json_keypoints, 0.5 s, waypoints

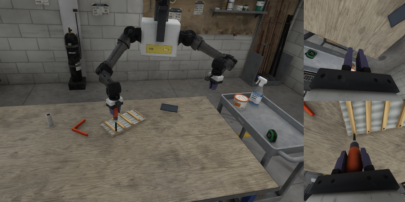R 594 -295 199, 1 0 -100, -67 74 -1, 35. L 448 370 334, 0 0 -100, -88 -47 0, 14. Base. Camera 1647 -128 969, -84 5 -54, 2 100 6
{"right": {"points": [592.7, -296.0, 318.7, 612.7, -315.7, 198.9, 576.1, -275.2, 198.5]}, "left": {"points": [448.4, 370.4, 454.1, 433.1, 362.2, 334.2, 463.2, 378.1, 334.1]}, "base": [0.0, 0.0, 0.000]}

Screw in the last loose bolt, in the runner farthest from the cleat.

{"right": {"points": [591.5, -295.8, 312.6, 599.3, -303.4, 192.7, 585.9, -288.5, 192.6]}, "left": {"points": [447.7, 370.7, 453.7, 432.4, 362.5, 333.8, 462.5, 378.4, 333.7]}, "base": [-0.1, 0.0, 0.000]}
